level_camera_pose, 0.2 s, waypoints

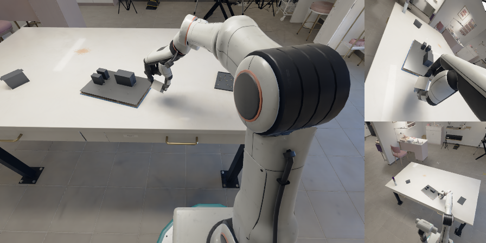R -103 493 627, -5 100 5, -85 -7 52, 25, tips 22 35 176, 22 97 178, 9 64 89, -14 61 80, -31 59 72. Base. Head 0 50. Camera 592, 0 77 64, 100 0 0
R474623407495600505415493552025t500500500i500500500m500500500r500500500l500500500 B500500500 E500500

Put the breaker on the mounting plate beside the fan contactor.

R449622411505596527412492546010t501516496i502484496l501500500
